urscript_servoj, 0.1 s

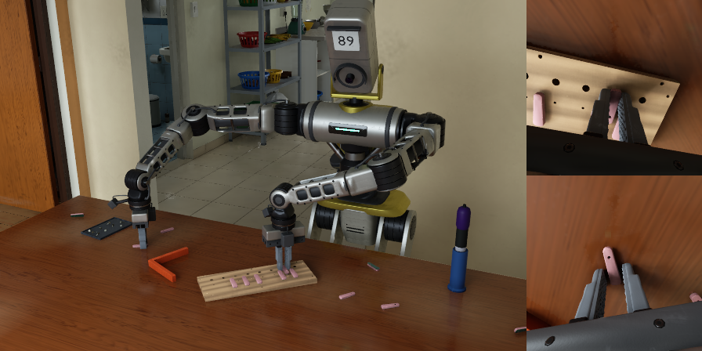R joints 91 74 -122 68 -77 61 46, 396 -562 12, 0 0 -100, -82 -57 0, 21. L joints 85 -3 -109 82 -93 71 -50, 378 -87 28, 0 -1 -100, -68 73 0, 12. Torso joints 371. Base. Camera 1764 563 829, -84 -43 -33, -45 89 -2
servoj([1.5893, 1.2910, -2.1360, 1.1945, -1.3468, 1.0677, 0.8058]) # right
rq_move(205) # right
servoj([1.4780, -0.0603, -1.9006, 1.4361, -1.6246, 1.2317, -0.8691]) # left
rq_move(227) # left
set_torso([0.371])
set_base([0.000, 0.000, 0.0000])

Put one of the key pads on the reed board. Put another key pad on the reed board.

servoj([1.5863, 1.2870, -2.1359, 1.1902, -1.3437, 1.0655, 0.8045]) # right
rq_move(212) # right
servoj([1.4757, -0.0616, -1.9018, 1.4334, -1.6248, 1.2303, -0.8703]) # left
rq_move(234) # left
set_base([0.000, 0.000, 0.0002])
